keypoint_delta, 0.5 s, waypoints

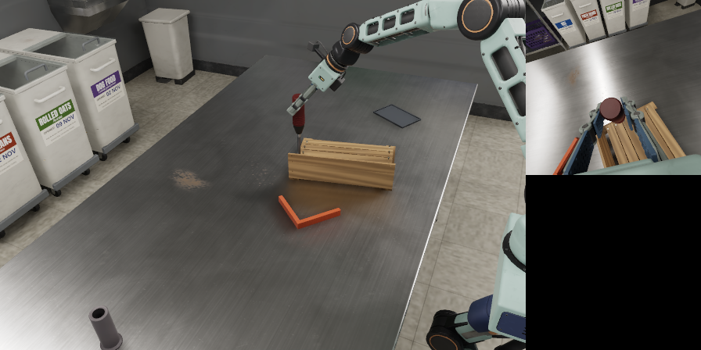R 62 643 1212, -55 79 28, 46 1 89, 36. Base. Camera 859, -4 59 80, 100 6 0

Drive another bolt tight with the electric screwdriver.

R506506505516500532483499468
